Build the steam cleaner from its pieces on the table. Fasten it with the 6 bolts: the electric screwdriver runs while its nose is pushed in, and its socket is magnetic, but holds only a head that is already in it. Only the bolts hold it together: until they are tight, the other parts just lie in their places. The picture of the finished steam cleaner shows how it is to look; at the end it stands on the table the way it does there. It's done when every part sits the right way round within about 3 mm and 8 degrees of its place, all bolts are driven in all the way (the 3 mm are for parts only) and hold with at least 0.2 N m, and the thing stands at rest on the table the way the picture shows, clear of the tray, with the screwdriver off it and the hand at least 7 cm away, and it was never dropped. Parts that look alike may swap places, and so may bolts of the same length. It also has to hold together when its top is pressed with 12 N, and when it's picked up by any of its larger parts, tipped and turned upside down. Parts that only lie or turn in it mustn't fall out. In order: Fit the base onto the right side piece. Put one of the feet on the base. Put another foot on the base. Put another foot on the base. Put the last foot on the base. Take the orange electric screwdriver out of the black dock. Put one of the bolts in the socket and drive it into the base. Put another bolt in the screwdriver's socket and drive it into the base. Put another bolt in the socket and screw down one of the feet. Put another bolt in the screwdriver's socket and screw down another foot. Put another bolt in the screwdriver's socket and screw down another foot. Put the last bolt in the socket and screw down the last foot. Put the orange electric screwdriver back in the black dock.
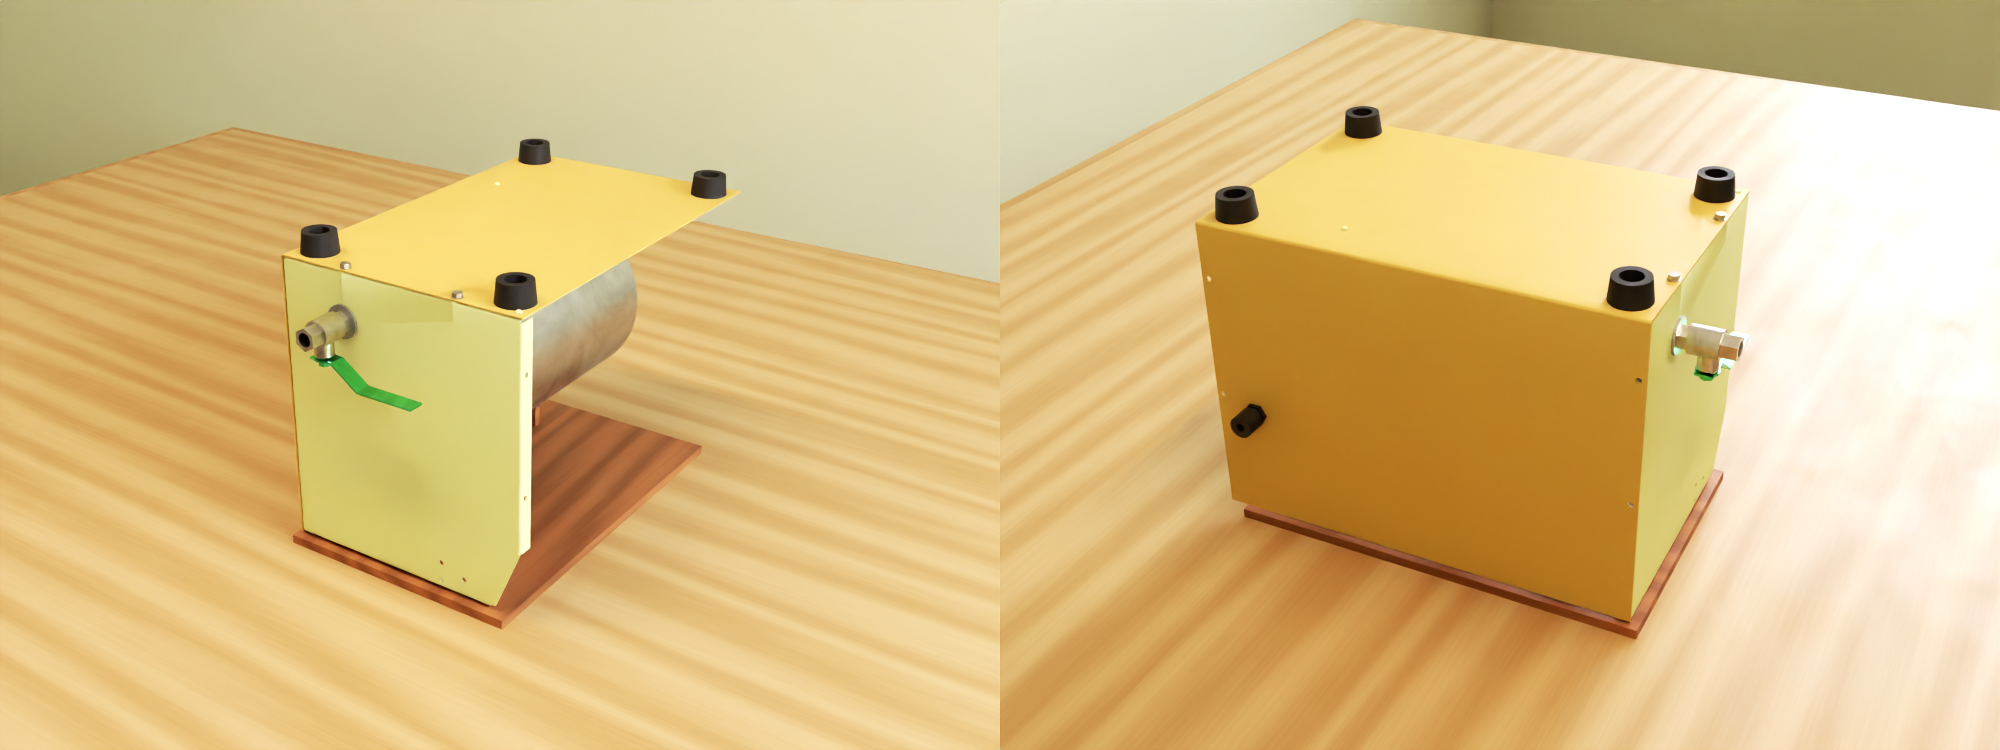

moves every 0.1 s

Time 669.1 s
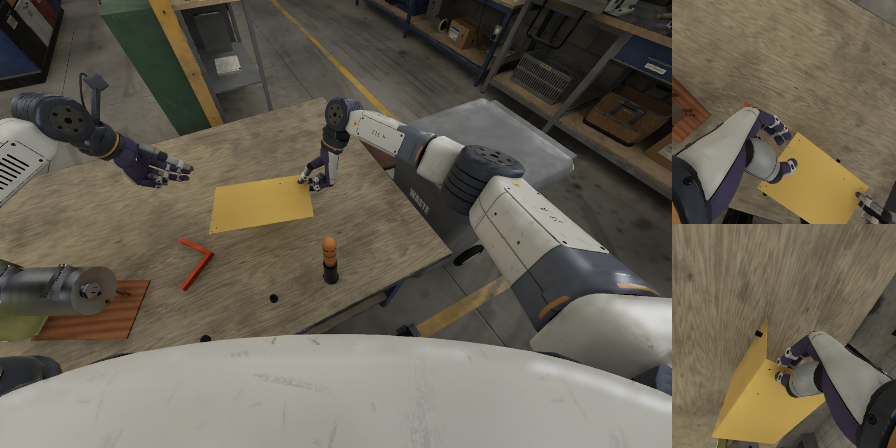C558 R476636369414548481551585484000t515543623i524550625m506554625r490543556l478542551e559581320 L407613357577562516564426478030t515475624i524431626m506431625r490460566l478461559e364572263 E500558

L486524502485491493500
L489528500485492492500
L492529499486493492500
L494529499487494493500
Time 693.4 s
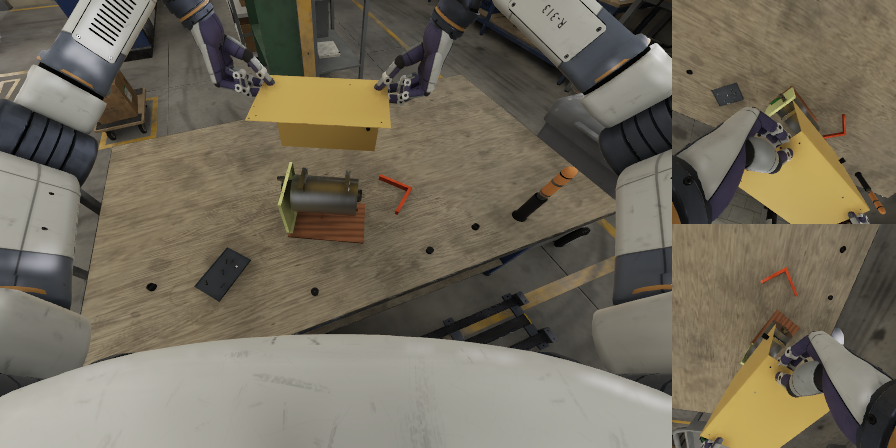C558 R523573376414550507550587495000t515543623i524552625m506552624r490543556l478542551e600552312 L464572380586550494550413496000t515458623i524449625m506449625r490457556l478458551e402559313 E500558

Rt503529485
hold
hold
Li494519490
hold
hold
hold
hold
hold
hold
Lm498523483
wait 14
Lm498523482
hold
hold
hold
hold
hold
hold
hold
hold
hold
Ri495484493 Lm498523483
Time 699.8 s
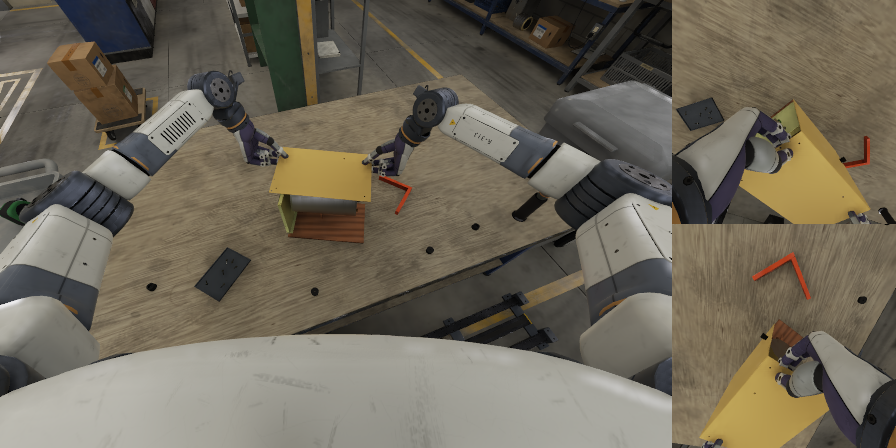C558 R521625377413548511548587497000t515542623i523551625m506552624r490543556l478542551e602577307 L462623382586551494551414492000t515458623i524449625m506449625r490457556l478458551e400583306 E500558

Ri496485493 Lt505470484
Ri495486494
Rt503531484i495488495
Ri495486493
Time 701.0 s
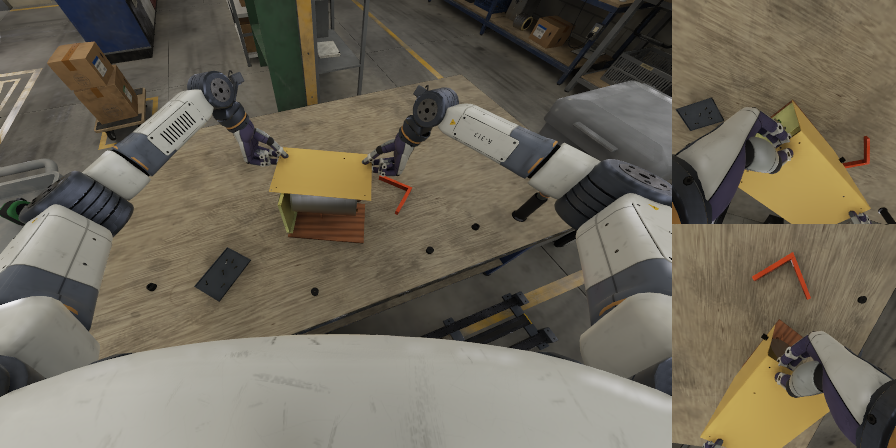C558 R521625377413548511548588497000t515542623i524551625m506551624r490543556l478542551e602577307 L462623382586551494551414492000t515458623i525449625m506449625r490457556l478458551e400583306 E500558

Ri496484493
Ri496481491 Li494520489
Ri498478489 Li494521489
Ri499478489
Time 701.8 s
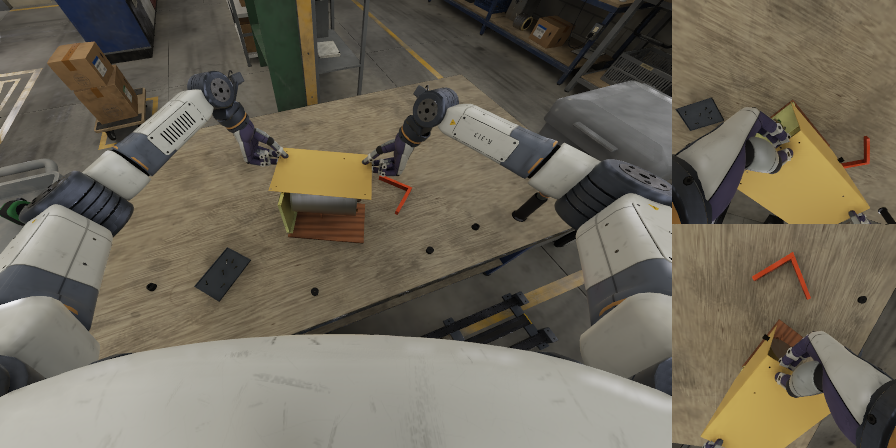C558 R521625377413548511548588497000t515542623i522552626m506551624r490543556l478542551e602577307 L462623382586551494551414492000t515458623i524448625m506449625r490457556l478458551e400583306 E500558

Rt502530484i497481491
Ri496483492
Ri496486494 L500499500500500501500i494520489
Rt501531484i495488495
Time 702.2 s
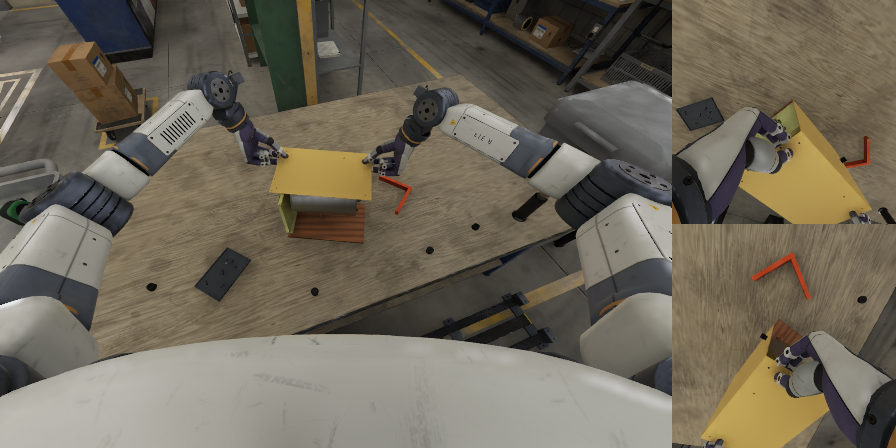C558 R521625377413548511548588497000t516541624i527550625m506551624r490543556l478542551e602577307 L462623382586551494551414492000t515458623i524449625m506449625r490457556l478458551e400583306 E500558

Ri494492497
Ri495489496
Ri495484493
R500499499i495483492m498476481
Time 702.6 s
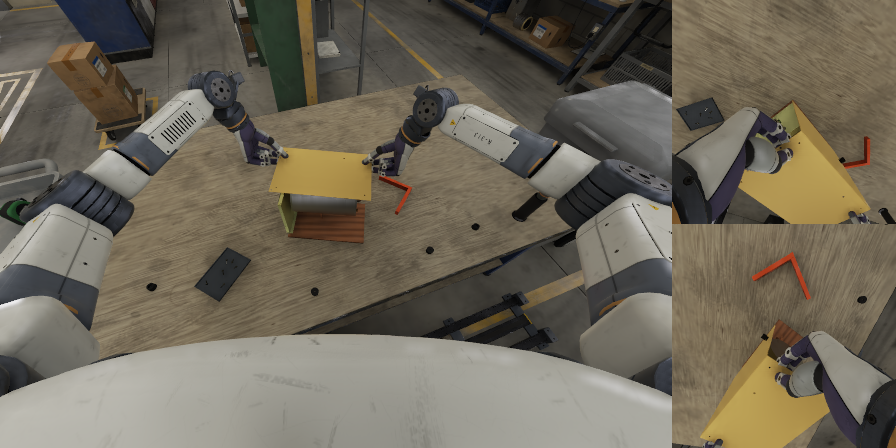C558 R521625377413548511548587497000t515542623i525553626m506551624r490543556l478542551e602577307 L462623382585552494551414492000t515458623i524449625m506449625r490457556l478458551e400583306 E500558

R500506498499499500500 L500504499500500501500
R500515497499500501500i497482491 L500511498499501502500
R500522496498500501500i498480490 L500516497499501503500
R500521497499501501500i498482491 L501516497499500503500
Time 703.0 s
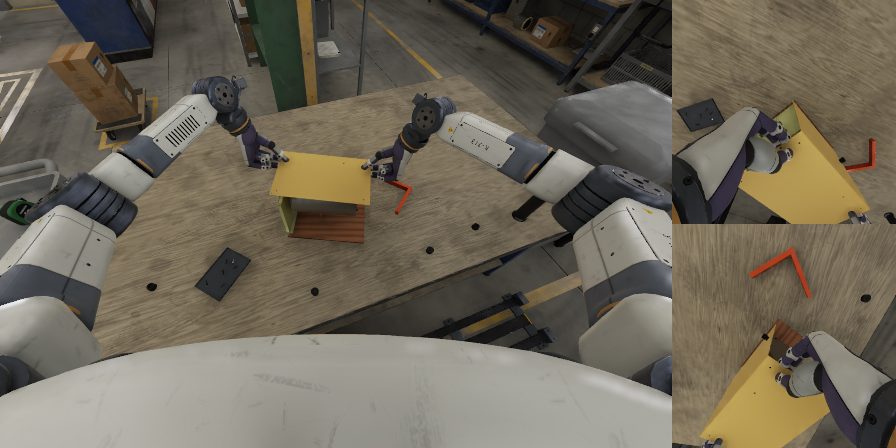C558 R521630376412547510547588496000t514542623i522551625m506551624r490543556l478542551e602579306 L462627381585553492552415493000t515458623i524449625m506449625r490457556l478458551e401584306 E500558

R500518498499500501500t503531484i497485493 L501514497
R501513498i497487494 L501511498
R500507498 L500506499
Ri496487495
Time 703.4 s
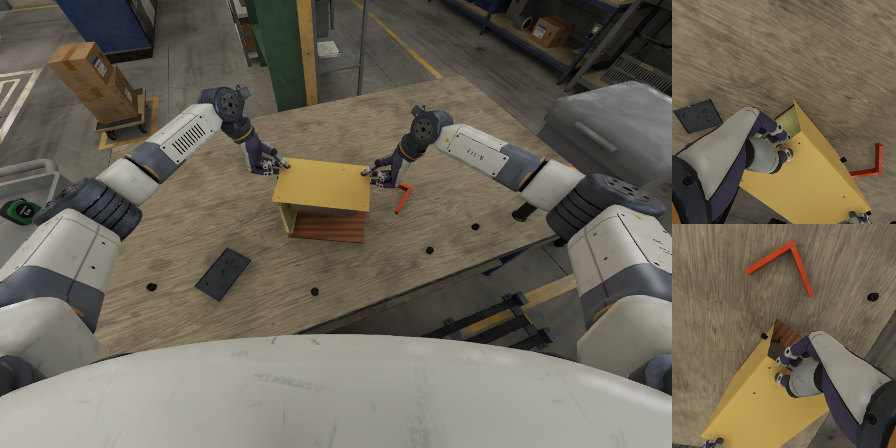C558 R521635376411545511545589495000t515541623i526550625m506551624r490543556l478542551e602582305 L462632381584554492553416493000t515458623i524449625m506449625r490457556l478458551e402586306 E500558

Ri495491497 L500500500500500501500
Ri495490496
Ri496486493 L500500500
Ri496484493
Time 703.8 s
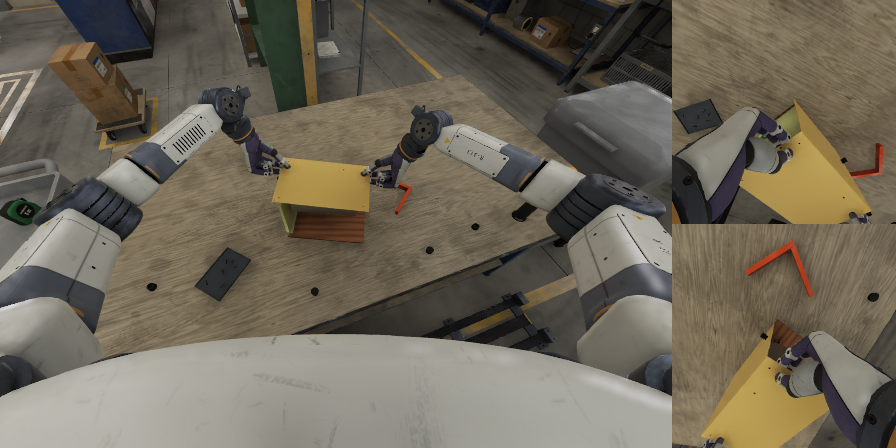C558 R521635376411545511545589496000t515541623i524551626m506551624r490543556l478542551e602582306 L462632381584554492554416493000t515458623i524449625m506449625r490457556l478458551e402586306 E500558

Ri496487494 L500501499t503477490i496515493m498518488
R500501499i495491497 L499501500t501492497i499505498m499507496
Ri494492496 L498501500t500501500i502499500m500499500
Ri495488494 L497501500t501503500i504498500m500497500
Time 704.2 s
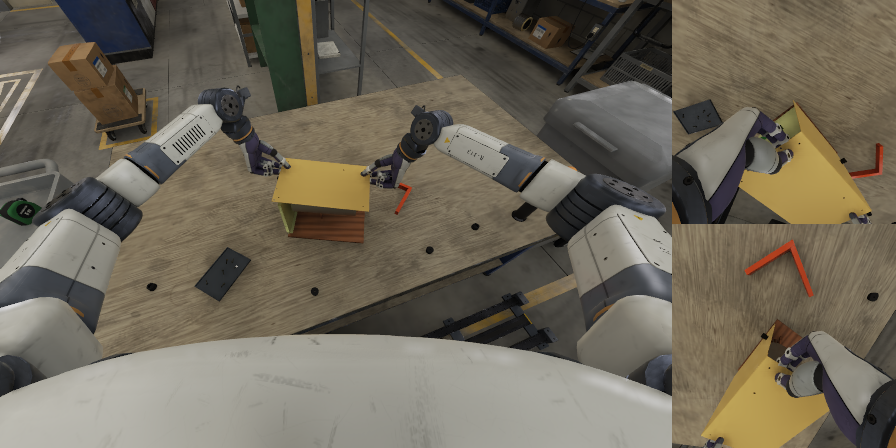C558 R521635376411545511545589495000t515541623i525552626m506551624r490543556l478542551e602582306 L462632381584554492554416493000t515460624i521448625m506449625r490457556l478458551e402586306 E500558

Ri495485493 L496501500t500500499i501500500m500499500
L494502500t500501500i501498500m500497500
Ri497485494 L493502501t500505500i501492500m500491500r500501501l500501501
Ri499480490 L491501501t500515500i502484500m500482499r500501502
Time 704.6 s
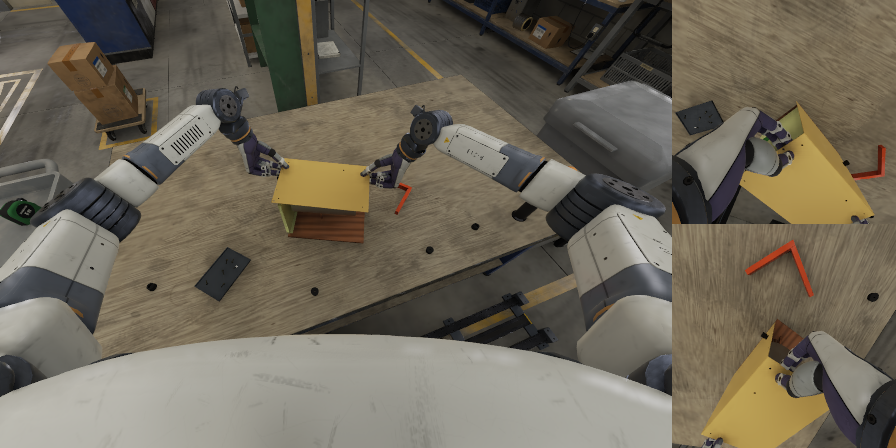C558 R521635376411545510545589496000t514541623i519551625m506551624r490543556l478542551e602582306 L460633381583555492554416493004t515463624i524444625m506444625r490457556l478459551e401586306 E500558

L490499502t500507501i500489500m500489500r500502506l501502505
Ri497485493 L487497504t500508500i499490500m500491500r500501504l501501503
Ri497489495 L485495507m500497501l501501506e496492501
Rt502533483i496492497 L486493508t500503500i499498500m500499500r500500502
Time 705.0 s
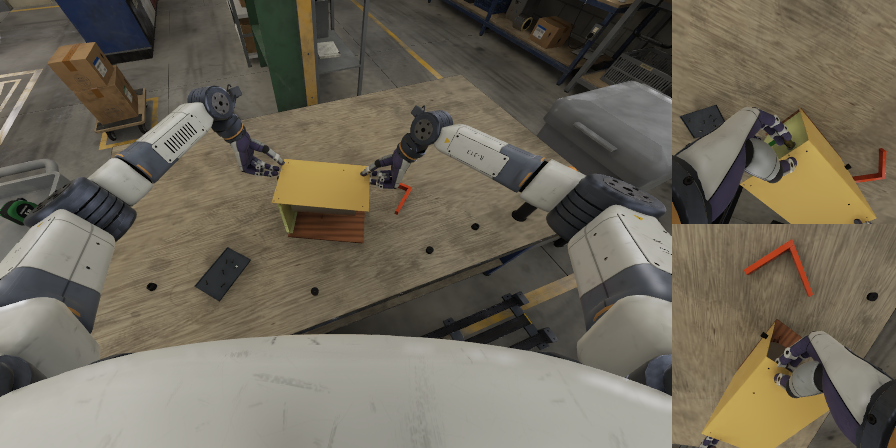C558 R521635376411545510545589495000t515540624i526549625m506550624r490543556l478542551e602582306 L456632382583555492554416493028t515474624i524431625m506430625r490459561l479461555e399584306 E500558

Ri495493497m498478482 L490493507
Ri496487494 L495495505r500500502l500500502
Ri497486493 Lr500500502
Ri497486493 Lr500500502
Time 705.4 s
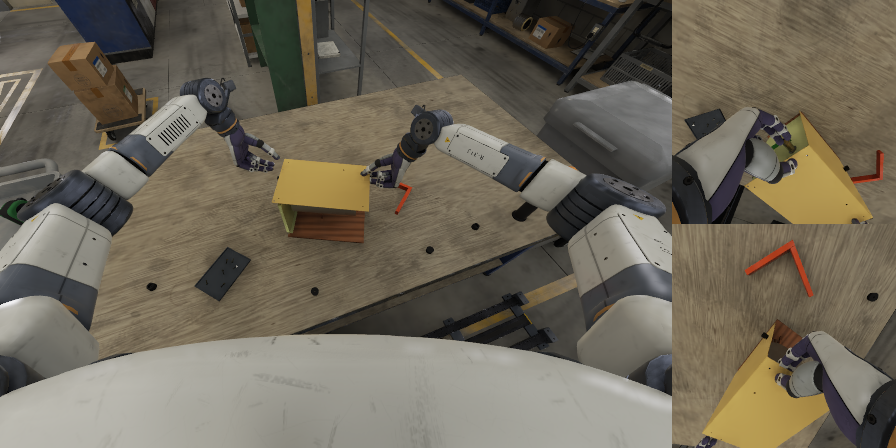C558 R521635376411545511545589496000t514541624i523550625m506551624r490543556l478542551e602582306 L453629384584554492554416493030t515475624i523431625m506431625r490459564l479461559e400582307 E500558

Ri497487494 Lr500500502
Ri496491497
Ri497488495 Lr500501501
hold
hold
Ri496490496
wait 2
Ri496487494
Rt503533483
hold
Ri496490496
hold
Ri496489495
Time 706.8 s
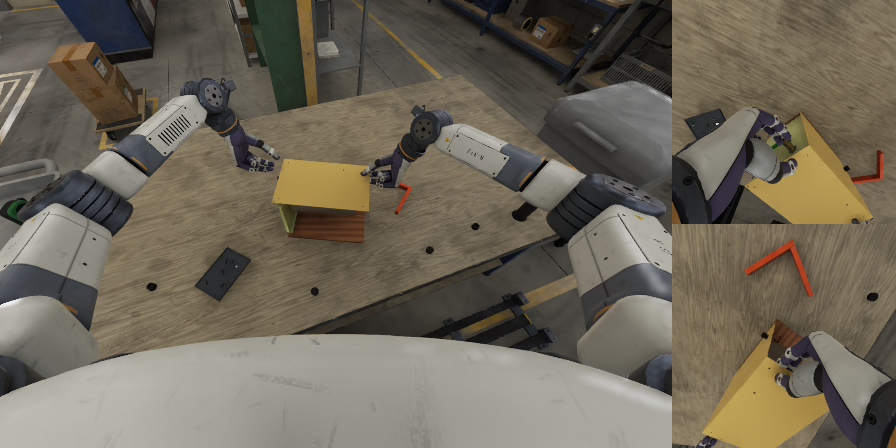C558 R521635376411545511545589496000t514541624i523551625m506551624r490543556l478542551e602582306 L453630384583555492554416493030t515475624i523431625m506431625r490460566l479461559e400582307 E500558

Ri496487494
hold
Ri497487494
Ri498485493
Ri498484492
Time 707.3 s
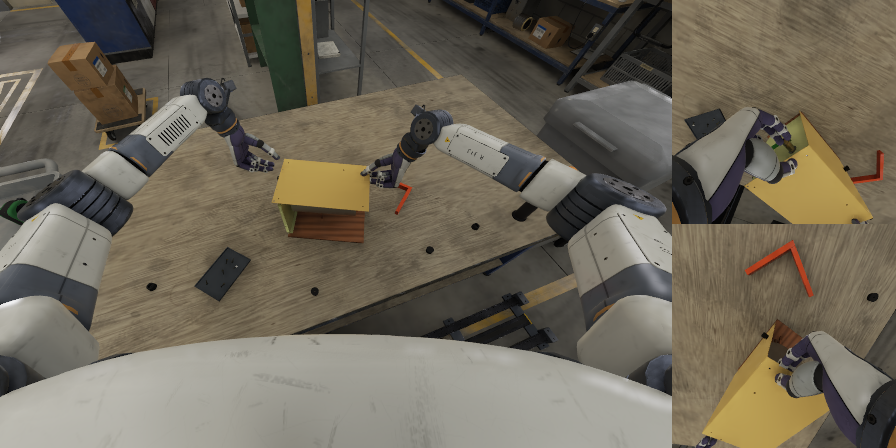C558 R521635376411545510545589496000t514541624i522550625m506551624r490543556l478542551e602582306 L453630384583555492554416493030t515475624i523431625m506431625r490460566l479461559e400582307 E500558

Ri498486493
Ri497490496
Ri497489495
Ri498485493
Ri497486494
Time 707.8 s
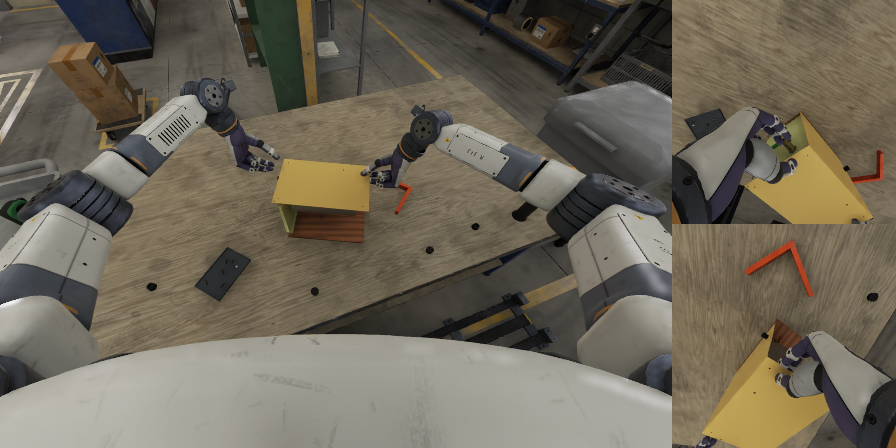C558 R521635376411545510545589496000t514541624i522550625m506551624r490543556l478542551e602582306 L453630384583555492554416493030t515475624i523431625m506431625r490460566l479461559e400582307 E500558

Ri498486493
Ri498485492
Ri499481490
Ri499482491
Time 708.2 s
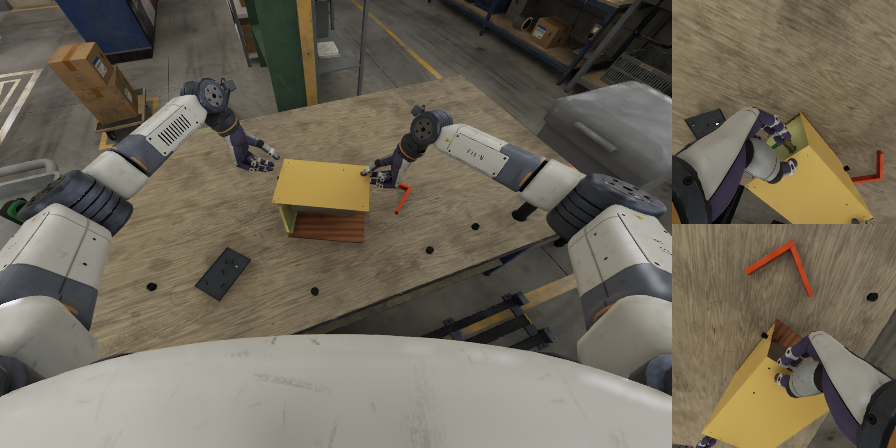C558 R521635376411545510545589496000t515540624i523549624m506550624r490543556l478542551e602582306 L453630384583555492554416493030t515475624i523431625m506431625r490460566l479461559e400582307 E500558

Rt502533482i497489495
Ri497491496
Ri497489495
Ri498486494
Ri497487494
Ri496490496
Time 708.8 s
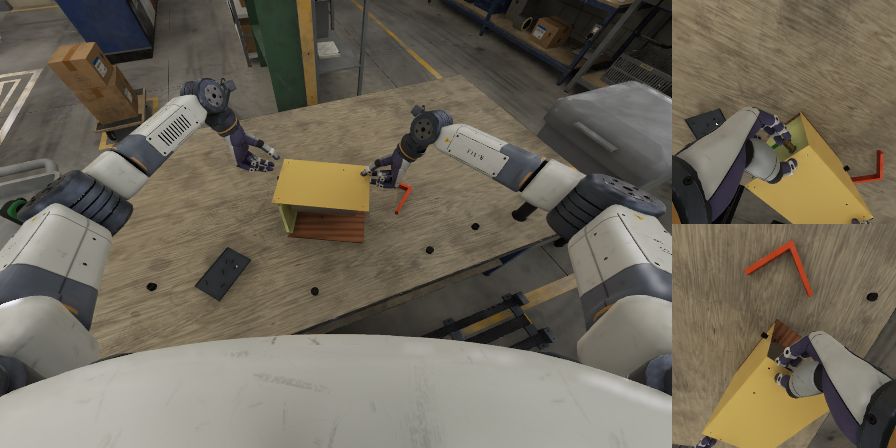C558 R521635376411545510545589495000t515541624i527550625m506551624r490543556l478542551e602582306 L453630384583555492554416493030t515475624i523431625m506431625r490460566l479461559e400582307 E500558

Ri495494497
Rt503533483i497488495
Rt504533483i497487494
Ri496488495
Ri496490496
hold
Ri496488495
Ri496488495
Ri496487494
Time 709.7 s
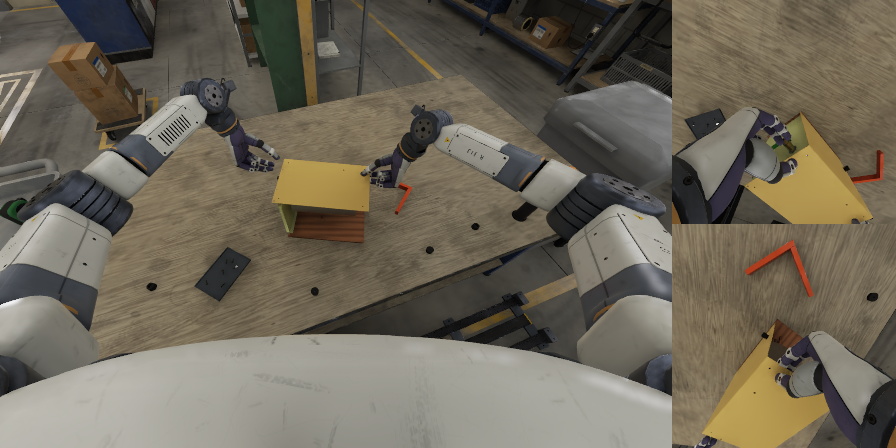C558 R521635376411545510545589496000t514541623i523551625m506551624r490543556l478542551e602582306 L453630384583555492554416493030t515475624i523431625m506431625r490460566l479461559e400582307 E500558

Ri497486493
Ri497486494m498478483
Ri497487494
Ri497490496
Ri496490496
Ri497488495
Ri496489495
Rt504533482
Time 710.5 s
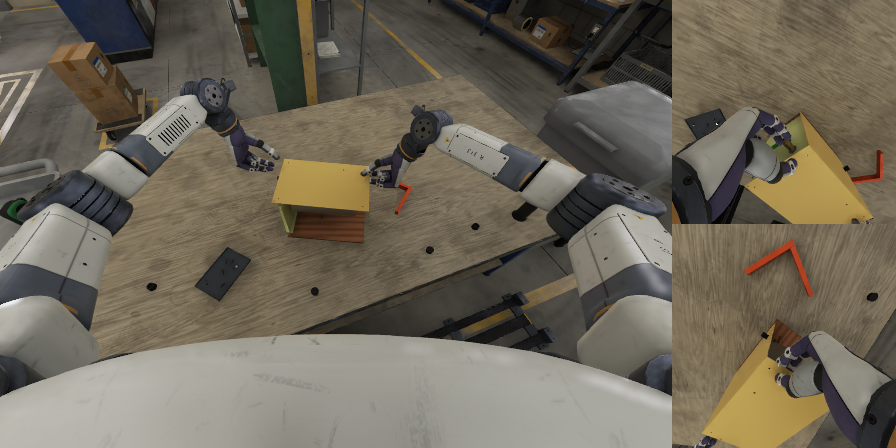C558 R521635376411545510545589496000t514541623i525550625m506551624r490543556l478542551e602582306 L453630384583555492554416493030t515475624i523431625m506431625r490460566l479461559e400582307 E500558

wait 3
Ri496489495
hold
hold
Ri496488495
hold
R502503499499498499500i497487494
R504503499499496499500i497485493
R506503499499496499500i497487494
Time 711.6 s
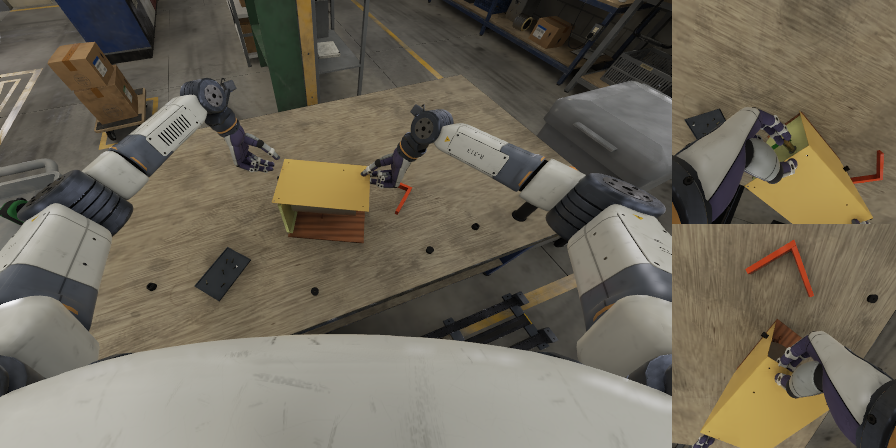C558 R521635376411545508545589497000t515541624i526550625m506551624r490543556l478542551e602582306 L453630384584554492554416493030t515475624i523431625m506431625r490460566l479461559e400582307 E500558

R507503499500497499500i496492497 L500500500
R508503498500497499500
R509503497i496490496
R508503497499497498500i496488494
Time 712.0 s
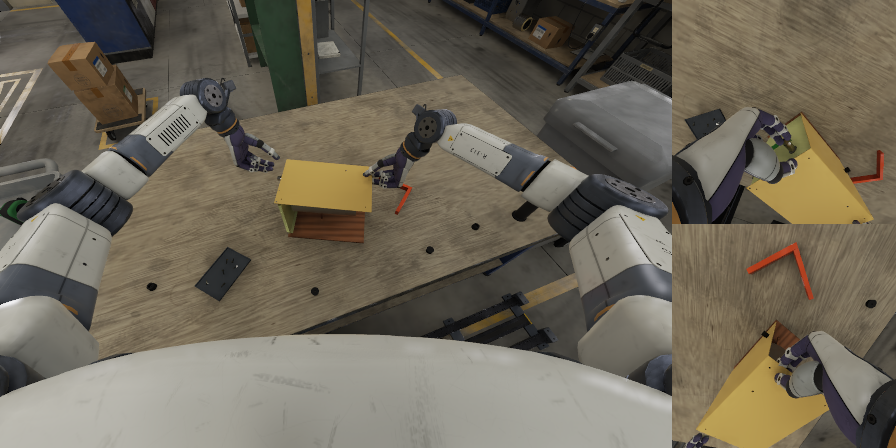C558 R523635375411545505545589498000t515541623i524551625m506551624r490543556l478542551e603582305 L453630384584554492554416493030t515475624i523431625m506431625r490460566l479461559e400582307 E500558

R507503498499497498500
R506502500i496488495
R505502501500498499500i496489496
R504502500500498499500
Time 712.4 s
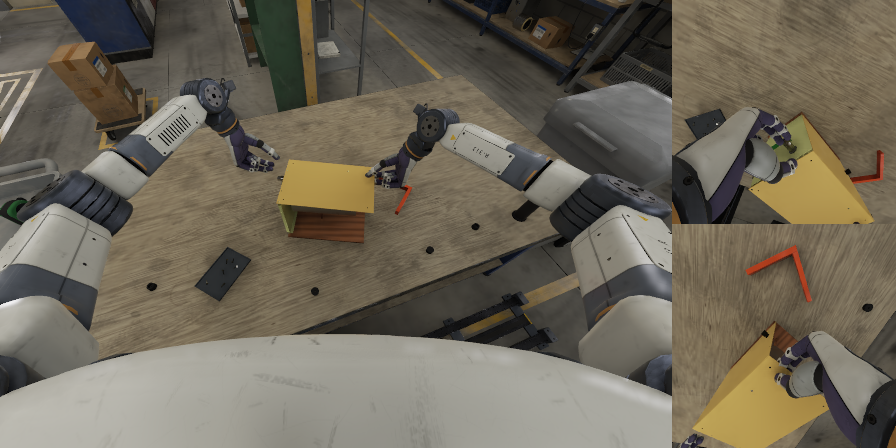C558 R525635375411545503545589500000t515541623i523551625m506551624r490543556l478542551e603582305 L453630384584554492554416493030t515475624i523431625m506431625r490460566l479461559e400582307 E500558

R503502498i497487494
R503502499499499499500i497485493
R503502500499498499500i496487494
R504501499i495492497
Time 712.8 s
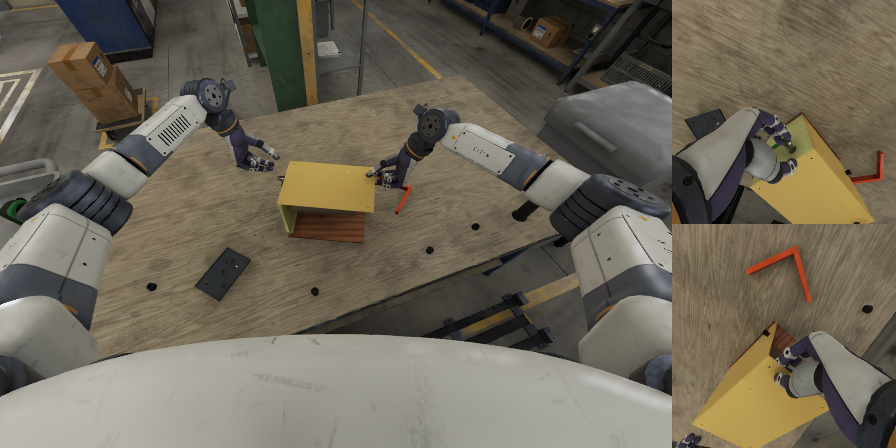C558 R525635374411545501545589500000t516541624i526550625m506550624r490543556l478542551e603582305 L453630384584554492554416493030t515475624i523431625m506431625r490460566l479461559e400582307 E500558

R504501498
R504502499500499499500i497486494
R504503502
R504503503500499499500i496489495
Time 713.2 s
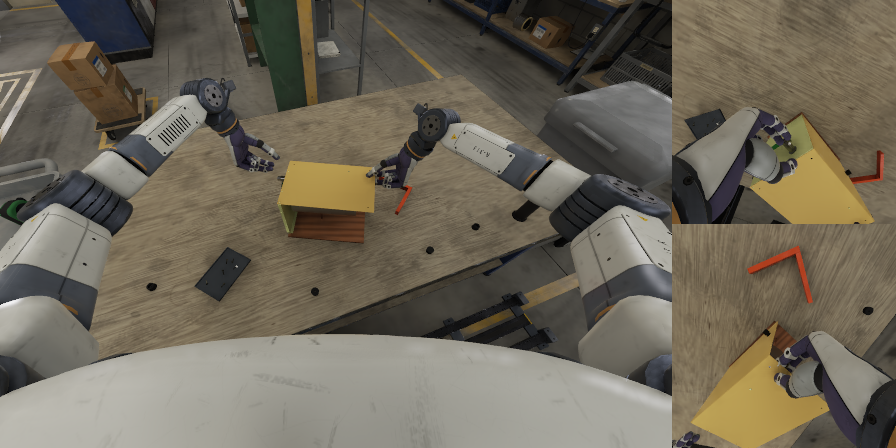C558 R525635375411545500545589501000t516540624i528550625m506550624r490543556l478542551e603582305 L453630384584554492554416493030t515475624i523431625m506431625r490460566l479461559e400582307 E500558

R503503504500498498500t502534482i494494497
R503502505i495494497
Ri496490496
R503502503499499499500i496489495
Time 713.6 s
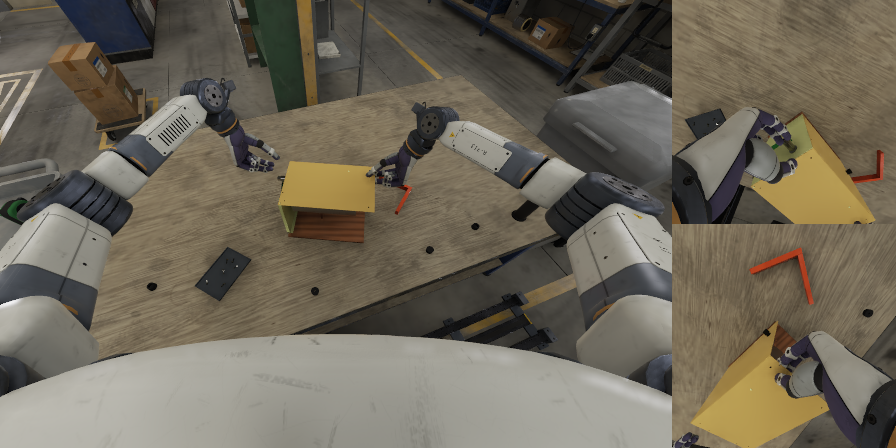C558 R525635376411545498545589502000t515541623i525550625m506551624r490543556l478542551e601582307 L453629384584554492554416493030t515475624i523431625m506431625r490460566l479461559e400582307 E500558

R503501502
Rt504534482
R503501501500500499500i497488494
Ri497487494
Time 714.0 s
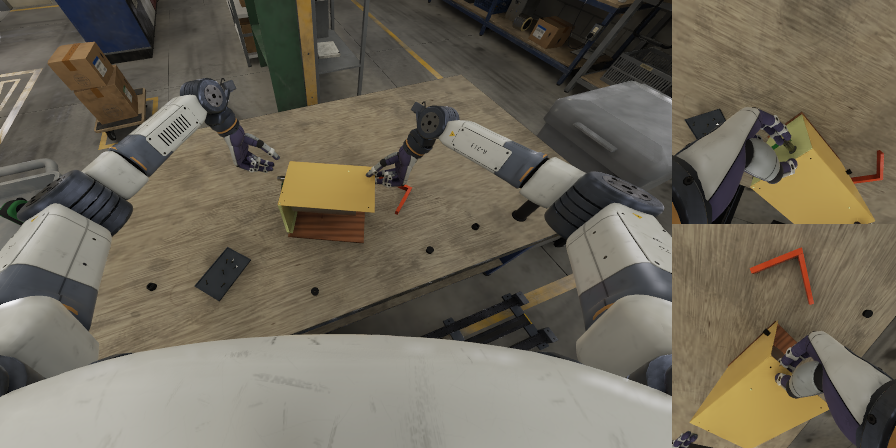C558 R525635375411545497545589502000t515541623i522550625m506551624r490543556l478542551e601582306 L453630384584554492554416493030t515475624i523431625m506431625r490460566l479461559e400582307 E500558

hold
Ri498486494
Ri499483492
hold
Ri498484492
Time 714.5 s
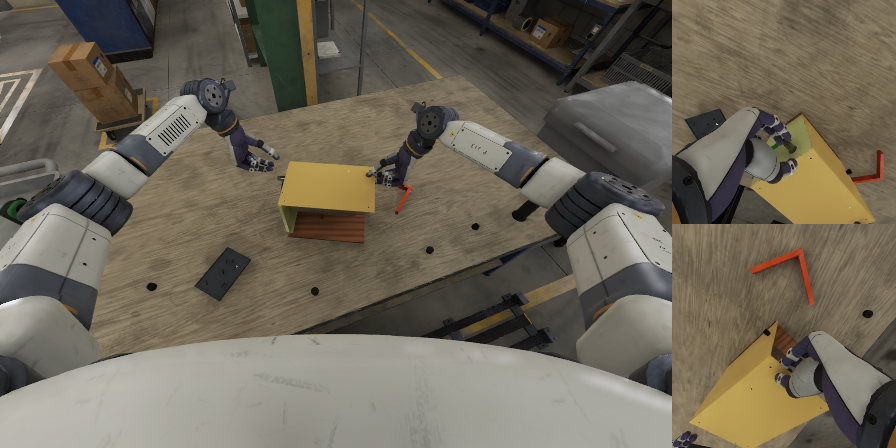C558 R525635375411545497545589502000t515541623i521550625m506551624r490543556l478542551e601582306 L453630384584554492554416493030t515475624i523431625m506431625r490460566l479461559e400582307 E500558

Ri498486493
R503501502t503534482i497488495
Ri497492497
Ri497490496
Ri497487494
Ri496489495
hold
Ri497488494
Ri497487494
hold
Ri497488495
Ri497487494
hold
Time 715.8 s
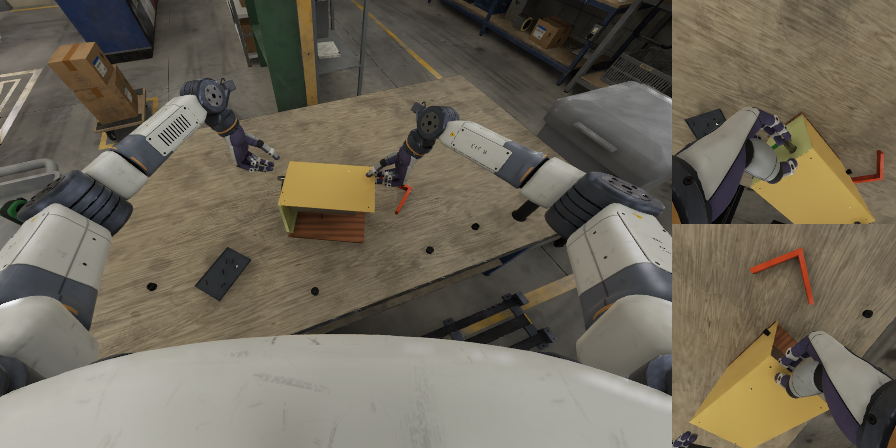C558 R525635375411545497545589502000t515541623i522550625m506551624r490543556l478542551e601582306 L453630384584554492554416493030t515475624i523431625m506431625r490460566l479461559e400582307 E500558

Ri497486493
Ri498484492
Rt503533482i499482491
Ri499481491m498479484
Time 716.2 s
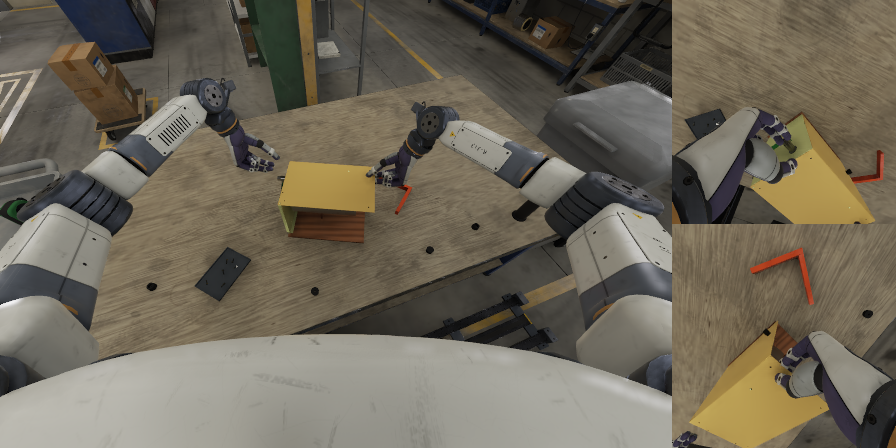C558 R525635375411545497545589502000t515541623i522550625m506551624r490543556l478542551e601582306 L453629384584554492554416493030t515475624i523431625m506431625r490460566l479461559e400582307 E500558

Ri498487494
Ri497489495
Ri496492497
Rt502534482i496493498
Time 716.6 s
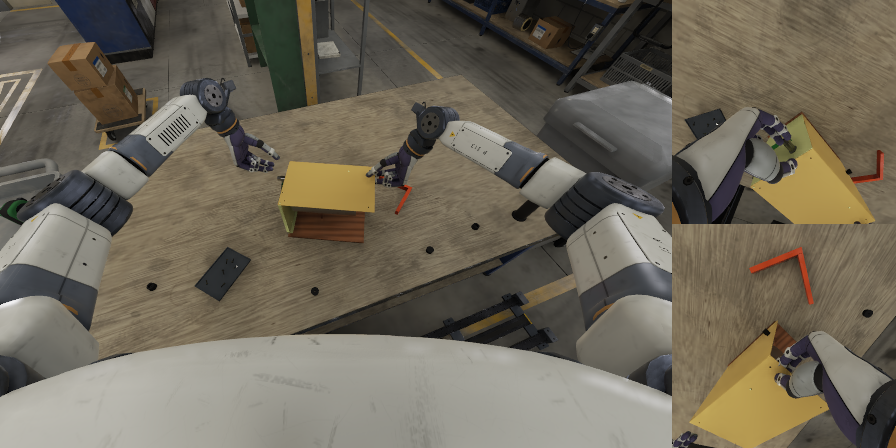C558 R525635375411545497545589502000t515541623i524551625m506551624r490543556l478542551e601582306 L453629384584554492554416493030t515475624i523431625m506431625r490460566l479461559e400582307 E500558

Ri496489495m498478483
Ri496486494
Ri496487494
Rm498479484
Ri496490496
Ri496491496
Ri496490496
Ri496488495
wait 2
R502502501500500500500t502528486i497490495m498482487
Rt501511496i499496499m499493496
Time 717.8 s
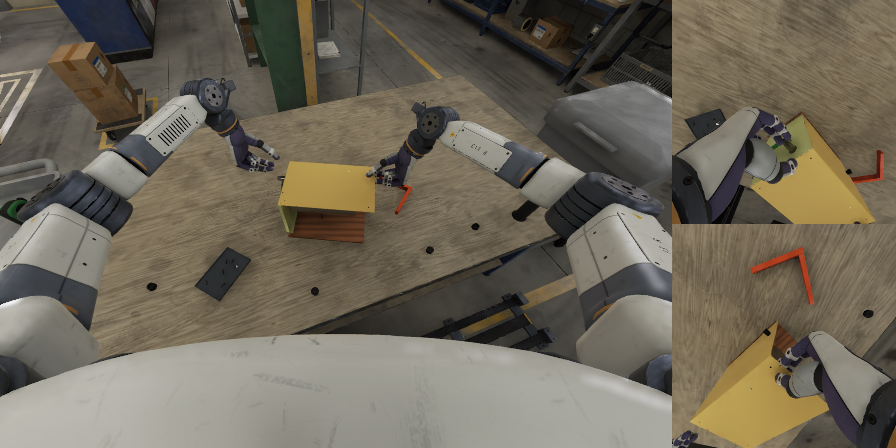C558 R525635375411545497544590502000t515541623i523550625m506551624r490543556l478542551e601582306 L453630384584554492554416493030t515475624i523431625m506431625r490460566l479461559e400582307 E500558

Rt500499500i500501500m500501500
Rt500497500i501503500m500503500
R502502501t500496500i500505500m500505500
R501501501t500486500i500518500m500516500r500499502l500499501
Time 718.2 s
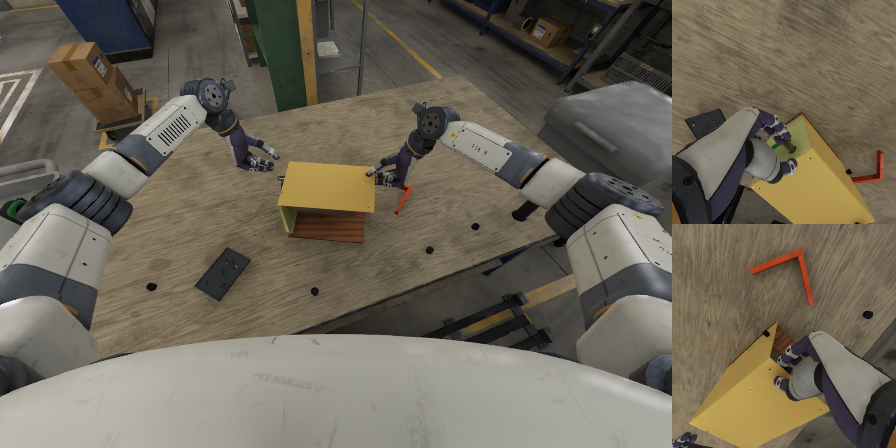C558 R525636375411545497545589502006t514535624i524555626m506555624r490543556l478542551e601582306 L453630384583555492554416493030t515475624i523431625m506431625r490460566l479461559e400582306 E500558

Rt501484500m500515501r500498506l501498505
Rt501488500r500499504l500499504
Rt500497500r500499503l501498504
Rt500502500r500498504l501498503
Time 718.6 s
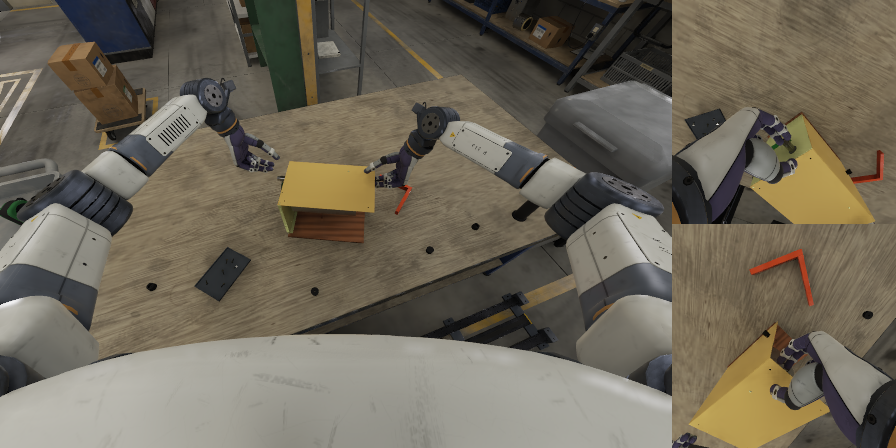C558 R525636375411545497545589502032t515522624i523569625m506569625r490541561l479539556e601582306 L453630384583555492554416493030t515475624i523431625m506431625r490460566l479461559e400582306 E500558

Rl501499503
Rr500499503
Rr500500502l500500501
Rl500500501
Rr500501501
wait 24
R502500500
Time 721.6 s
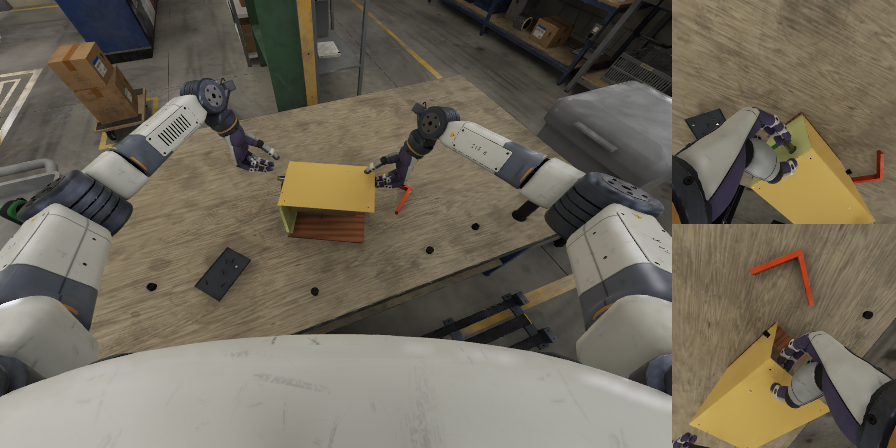C558 R525636375411545497545589502030t515524624i523570625m506569625r490540566l479539559e601582306 L453630384583555492554416493030t515475624i523431625m506431625r490460566l479461559e400582306 E500558

R509499499
R518499498
R522499497
R521499496
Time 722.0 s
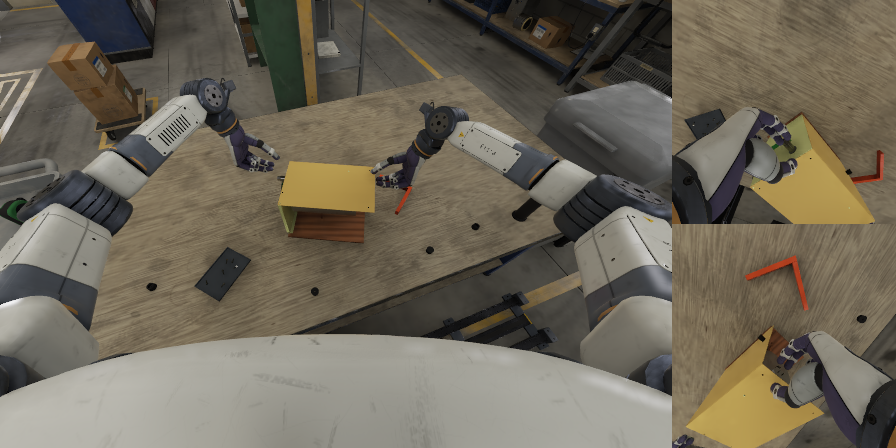C558 R531635375411545497545589502030t515524624i523570625m506569625r490540566l479539559e604582304 L453630384584554492554416493030t515475624i523431625m506431625r490460566l479461559e400582306 E500558

R513500497
hold
hold
hold
